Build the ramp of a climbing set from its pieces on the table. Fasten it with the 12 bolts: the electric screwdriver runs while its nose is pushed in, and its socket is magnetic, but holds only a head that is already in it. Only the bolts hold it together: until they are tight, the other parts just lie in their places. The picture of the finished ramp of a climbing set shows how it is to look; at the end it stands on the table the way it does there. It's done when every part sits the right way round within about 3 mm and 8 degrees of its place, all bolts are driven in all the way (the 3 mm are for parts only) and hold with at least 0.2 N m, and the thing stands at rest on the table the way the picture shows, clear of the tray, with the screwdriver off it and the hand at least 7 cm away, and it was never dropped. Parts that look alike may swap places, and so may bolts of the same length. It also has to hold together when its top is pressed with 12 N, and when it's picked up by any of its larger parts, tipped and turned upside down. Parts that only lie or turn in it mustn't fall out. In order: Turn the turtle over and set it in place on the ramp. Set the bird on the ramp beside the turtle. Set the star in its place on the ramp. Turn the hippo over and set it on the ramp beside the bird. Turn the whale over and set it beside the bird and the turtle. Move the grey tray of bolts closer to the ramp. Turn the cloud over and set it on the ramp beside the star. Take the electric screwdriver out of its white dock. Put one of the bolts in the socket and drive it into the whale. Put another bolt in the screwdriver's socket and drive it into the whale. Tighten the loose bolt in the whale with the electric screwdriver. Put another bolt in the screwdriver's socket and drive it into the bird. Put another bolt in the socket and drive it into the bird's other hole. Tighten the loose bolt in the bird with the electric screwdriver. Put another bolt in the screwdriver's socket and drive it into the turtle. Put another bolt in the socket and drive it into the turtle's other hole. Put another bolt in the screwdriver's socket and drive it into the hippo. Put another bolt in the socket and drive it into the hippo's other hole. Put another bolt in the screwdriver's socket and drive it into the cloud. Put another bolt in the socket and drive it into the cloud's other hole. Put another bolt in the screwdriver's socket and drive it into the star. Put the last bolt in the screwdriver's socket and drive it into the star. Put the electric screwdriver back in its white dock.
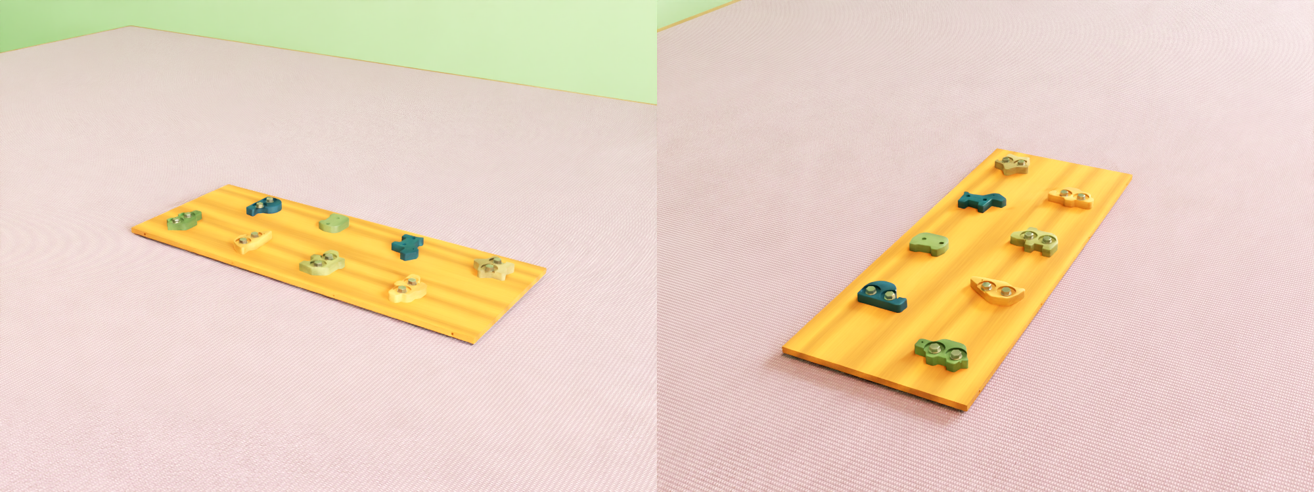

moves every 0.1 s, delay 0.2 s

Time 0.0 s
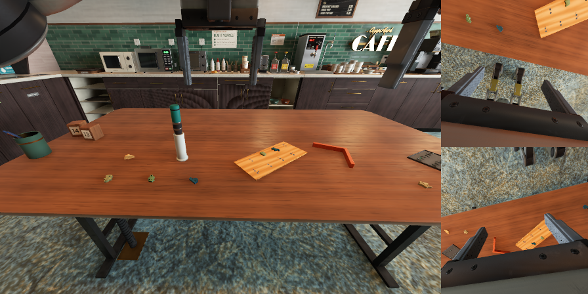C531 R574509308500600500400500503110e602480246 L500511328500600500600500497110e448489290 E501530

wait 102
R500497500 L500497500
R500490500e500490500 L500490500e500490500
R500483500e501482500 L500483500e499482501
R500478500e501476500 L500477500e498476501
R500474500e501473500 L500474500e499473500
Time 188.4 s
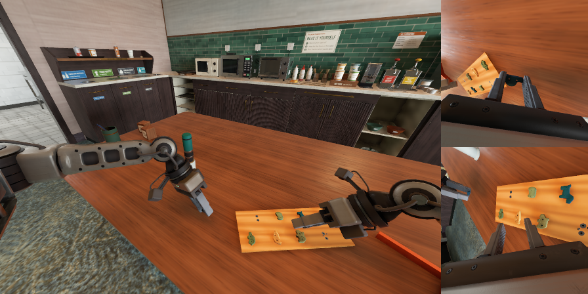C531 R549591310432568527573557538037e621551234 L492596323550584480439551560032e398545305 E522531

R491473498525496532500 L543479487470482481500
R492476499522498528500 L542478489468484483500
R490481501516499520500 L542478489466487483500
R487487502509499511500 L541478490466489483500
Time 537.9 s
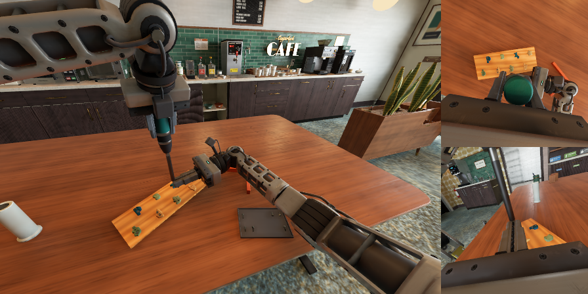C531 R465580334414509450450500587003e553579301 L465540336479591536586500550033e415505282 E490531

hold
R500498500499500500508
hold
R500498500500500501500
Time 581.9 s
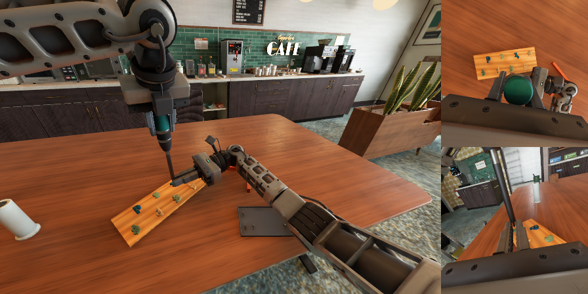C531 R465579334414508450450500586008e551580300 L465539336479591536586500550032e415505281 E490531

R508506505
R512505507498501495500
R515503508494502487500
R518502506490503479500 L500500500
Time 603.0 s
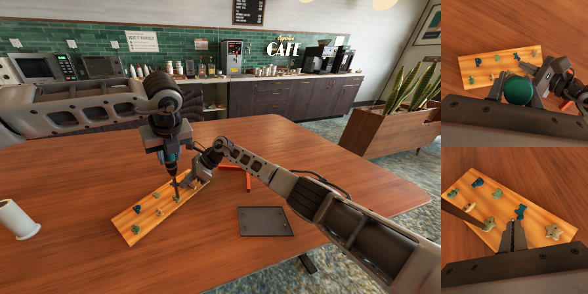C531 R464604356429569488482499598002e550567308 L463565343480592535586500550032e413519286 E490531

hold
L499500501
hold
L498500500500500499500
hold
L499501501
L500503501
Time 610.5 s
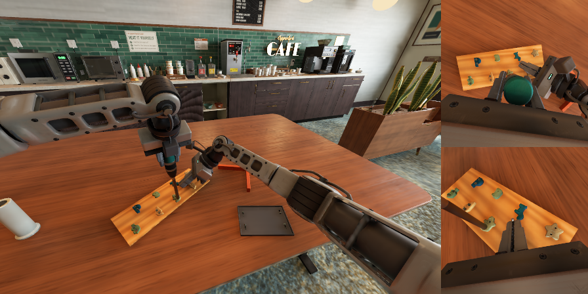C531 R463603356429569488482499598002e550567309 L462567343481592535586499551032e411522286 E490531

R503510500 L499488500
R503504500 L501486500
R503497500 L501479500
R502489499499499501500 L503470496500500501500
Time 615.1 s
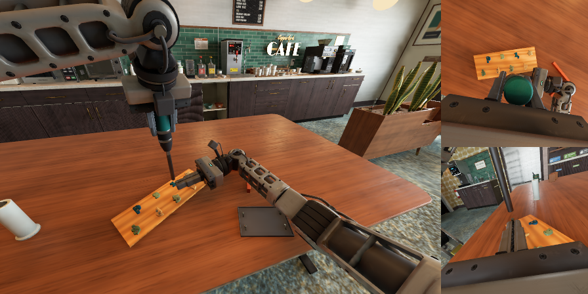C531 R467583335414508450450500587002e553579301 L465539336479591535586501550032e416505282 E490531

R498493499
R500492500
R501493500
R500492500
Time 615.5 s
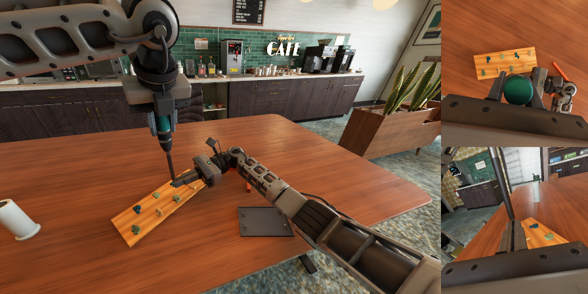C531 R466580334414508450450500587002e553579301 L465539336479591535586500550032e416505282 E490531

R500492500
R500493500
hold
hold
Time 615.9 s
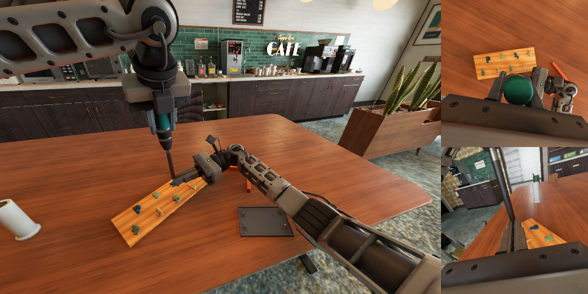C531 R466578334414509450450501587003e553578302 L465538336479591536586500550032e416504282 E490531

hold
R500497500500500501496
hold
hold
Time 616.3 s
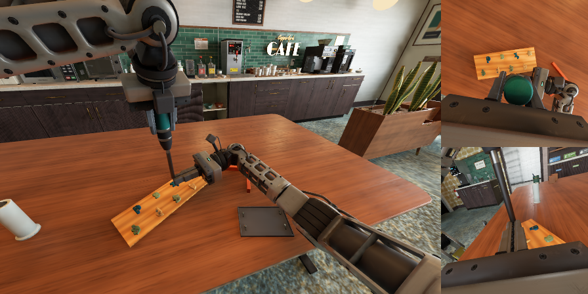C531 R466577334414509450450500587003e554578302 L465538336479591536586500551032e416504282 E490531

R500498500499500501508
hold
hold
hold
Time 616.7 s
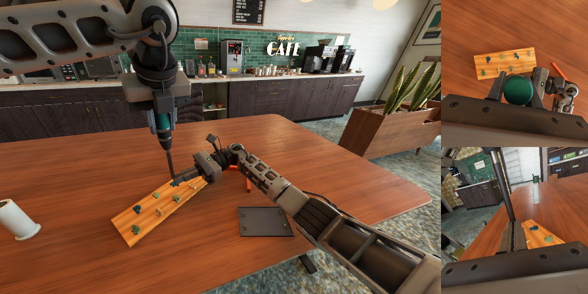C531 R466577334414509451450500587002e554578302 L465538336479591536586500551032e416504282 E490531

R500499499500499500508
R500498499
hold
hold
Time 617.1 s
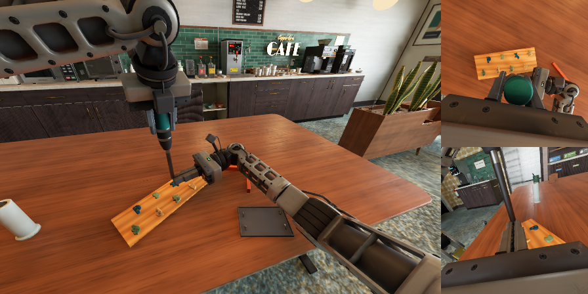C531 R466577334414510450450500587003e554578302 L465538336479591535586501551033e416504282 E490531

hold
hold
R500499500500500501500
R500498500
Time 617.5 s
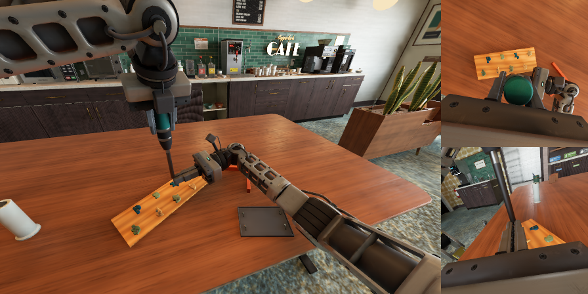C531 R466577334414510450450501587003e554578302 L465538336479591536586500551033e416504282 E490531

R500499499
hold
hold
R500498500
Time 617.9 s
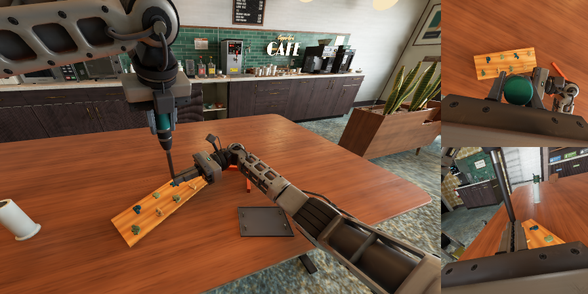C531 R466578334414510450450500586003e554578302 L465538336479591536586500550033e416504282 E490531

hold
hold
hold
hold
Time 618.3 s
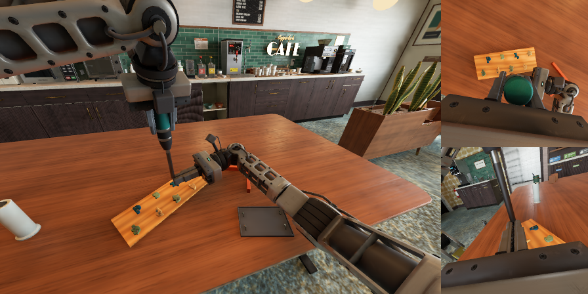C531 R466577334414509450450500587003e554578302 L465538336479591536586500551033e416504282 E490531

hold
hold
hold
hold
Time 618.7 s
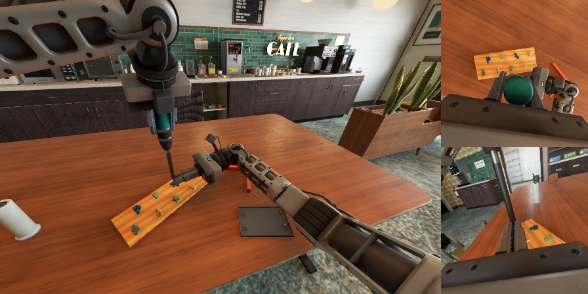C531 R466577334414509450450500587003e554578302 L465538336479591536586500551033e416504282 E490531

hold
hold
hold
hold
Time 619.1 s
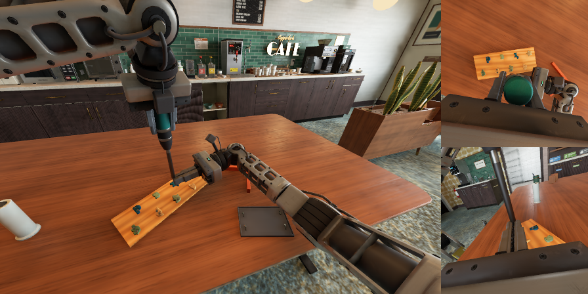C531 R466577334414509450450500587003e554578302 L465538336479591536586500551033e416504282 E490531

hold
hold
hold
hold
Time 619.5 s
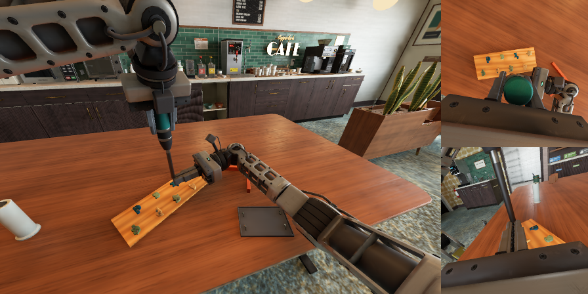C531 R466577334414509450450500587003e554578302 L465538336479591536586500551033e416504282 E490531

hold
R500499500499500501514
R500500500499500501506
R500502500
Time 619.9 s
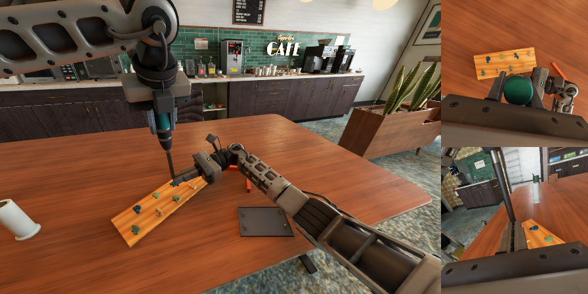C531 R466577334414509450450500587003e554578302 L465538336479591536586500551033e416504282 E490531

R500506500 L500501500
R501507500
R503507501
R505507503500500499496
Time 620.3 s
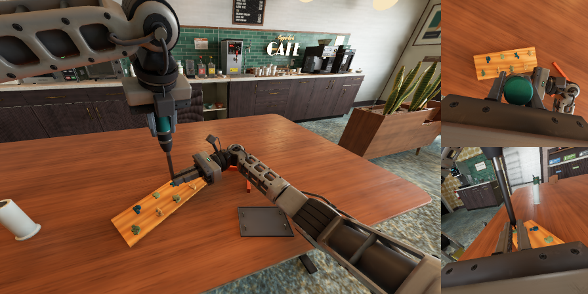C531 R466578334414508450450500587010e553578302 L465540336479591535586501550033e416505282 E490531

R510507506501500498508
R516508509501501494500
R524507510503501485500
R529505507505502475510
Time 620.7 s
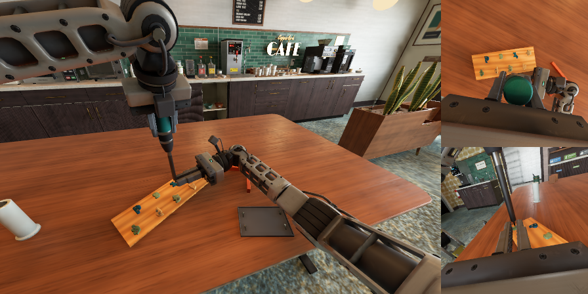C531 R469580336414510450450501587009e554578302 L465540336480591536586500550033e415505282 E490531

R533509500506504467500 L499502501
R538515493507506463500 L497507503
R543518488509508461500 L494518508
R546518485510509461500 L492527512
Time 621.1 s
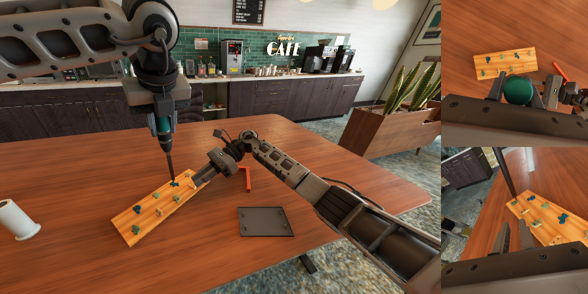C531 R482584337423547456457513589019e565572305 L465540337479591535586501550033e415505282 E490531

R546517486511511462500 L491533515
R546516488512512463500 L492533515
R547515488514513464500 L494526511e497510502
R543514488514513468500 L496519506
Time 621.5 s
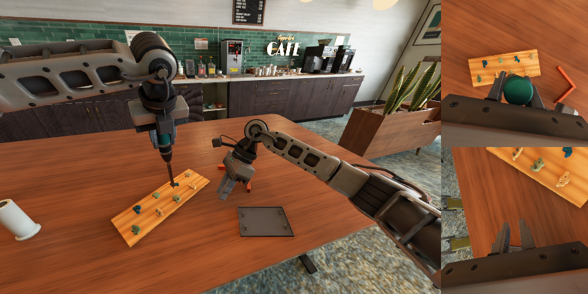C531 R499591332454585474478517596019e581562305 L462551341479591535586501550033e413511283 E490531

R532514491511509477500 L498514502
R520515495507505487500 L499512500
R509516498503502494500
R502514499500501498500
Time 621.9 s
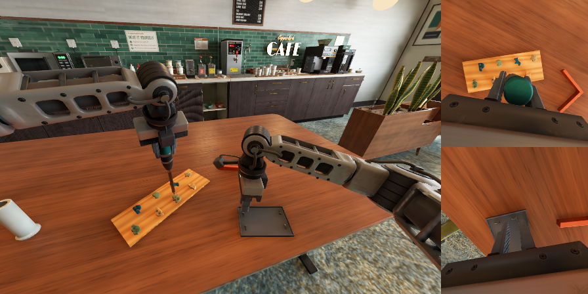C531 R519598327497600499502501600019e587556304 L460562345479591535586500550033e412515284 E490531

R499507500
hold
hold
R500500500
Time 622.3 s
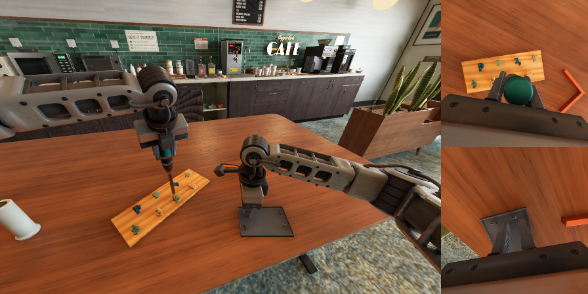C531 R520602327500600500504500600019e588558303 L460563345479591535586501550033e412516284 E490531

hold
hold
hold
hold
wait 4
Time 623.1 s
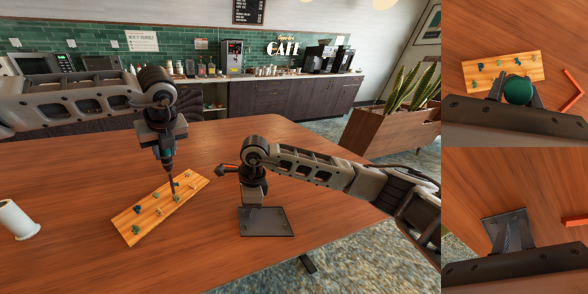C531 R520602327500600500504500600019e588558303 L460563345479591535586501550033e412516284 E490531

hold
hold
hold
hold
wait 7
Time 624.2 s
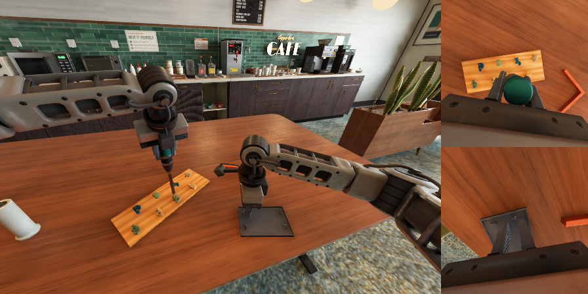C531 R520602327500600500504500600019e588558303 L460563345479591535586501550033e412516284 E490531

hold
hold
hold
hold
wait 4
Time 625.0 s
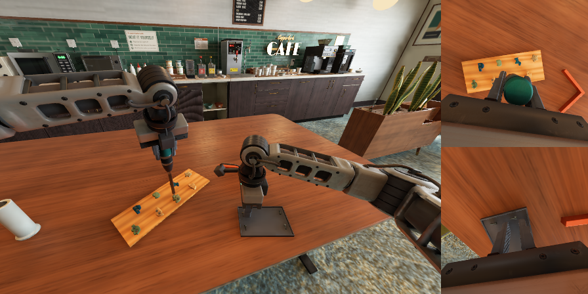C531 R520602327500600500504500600019e588558303 L460563345479591535586501550033e412516284 E490531

hold
hold
hold
hold
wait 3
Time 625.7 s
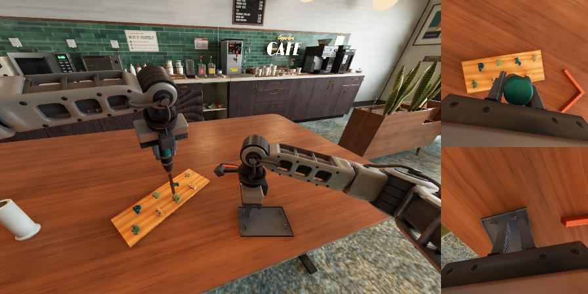C531 R520602327500600500504500600019e588558303 L460563345479591535586501550033e412516284 E490531

hold
hold
hold
hold
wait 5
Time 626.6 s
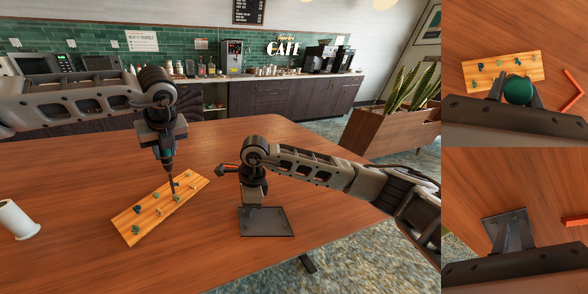C531 R520602327500600500504500600019e588558303 L460563345479591535586501550033e412516284 E490531

hold
hold
hold
hold
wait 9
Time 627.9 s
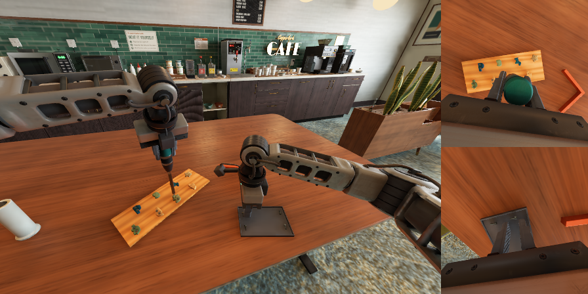C531 R520602327500600500504500600019e588558303 L460563345479591535586501550033e412516284 E490531

hold
hold
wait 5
R497503500500498500500 L502501500
R495507500500496500500 L503502501499500500500
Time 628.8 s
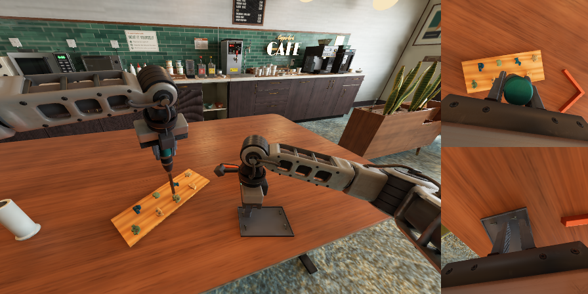C531 R520602327500600500504500600019e588558303 L460563345479591535586501550033e412516284 E490531

R496509499 L502503501
R498508499500499500500 L501503501
R499506500
R500504500
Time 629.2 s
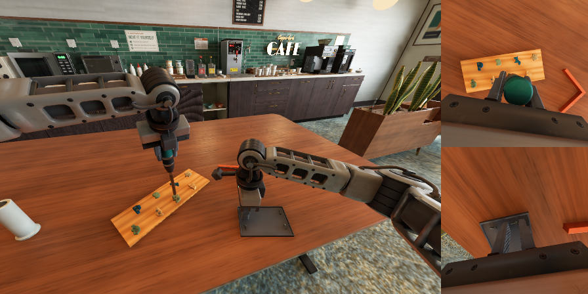C531 R518605326500600500500500600019e586559304 L460564345479592534586501550033e413516285 E490531

hold
R500501500500500500497
hold
R501501500500500500497
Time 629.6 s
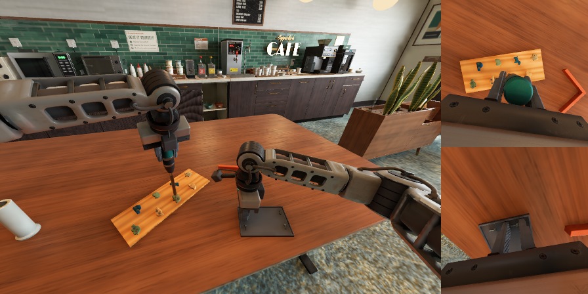C531 R518607327500600500500500600018e586559303 L461564345479591534586501550033e413517285 E490531

hold
R501500500
R504499498
R508499495
R507500495
